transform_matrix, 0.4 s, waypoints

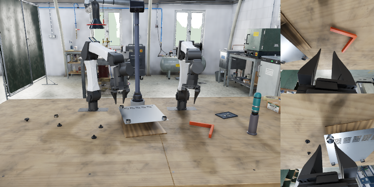R 254 -112 115, 26 7 -96, -25 97 1, 40. L 340 278 141, 24 -12 -96, 38 92 -2, 38. Camera 1451 -45 502, -96 4 -27, 4 100 0
right matrix: -0.934 -0.248 0.258 0.254 -0.238 0.969 0.072 -0.112 -0.267 0.006 -0.964 0.115; gripper: 0.040
left matrix: -0.892 0.383 0.238 0.340 0.365 0.923 -0.119 0.278 -0.266 -0.019 -0.964 0.141; gripper: 0.038

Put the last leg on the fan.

right matrix: -0.960 0.063 0.272 0.251 0.061 0.998 -0.017 -0.255 -0.272 0.001 -0.962 0.131; gripper: 0.044
left matrix: -0.892 0.384 0.239 0.340 0.366 0.923 -0.119 0.278 -0.267 -0.018 -0.964 0.141
